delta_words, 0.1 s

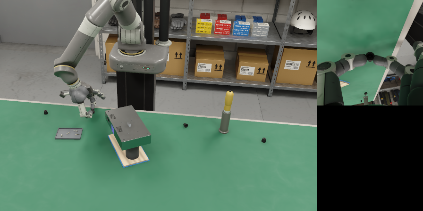R -295 1004 1410, 35 93 13, 13 -18 97, 12, tips 0 -19 157, 30 100 174, 0 16 159, -30 101 173. Base. Camera 1031, 2 56 83, 100 -3 0

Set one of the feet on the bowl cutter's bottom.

R right 4 up 30 near 6 tipnear 3 ccw 5 close 12t500502500i500501499m500496499r500501500
